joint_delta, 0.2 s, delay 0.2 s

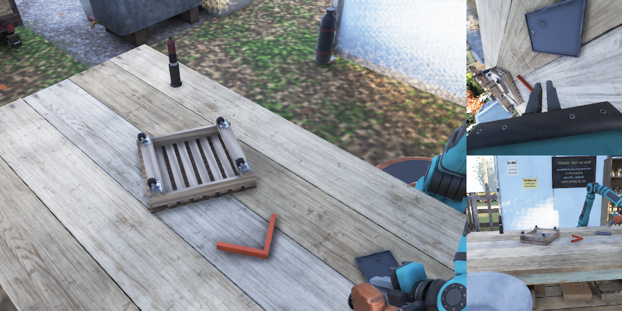R joints -16 17 96 -37 92 45, 733 57 99, -18 -67 -72, 30 66 -69, 10. Base. Camera 1258 153 889, -52 -52 -68, -69 72 -1

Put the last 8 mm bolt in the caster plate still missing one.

R495460582473496836500 B500500500
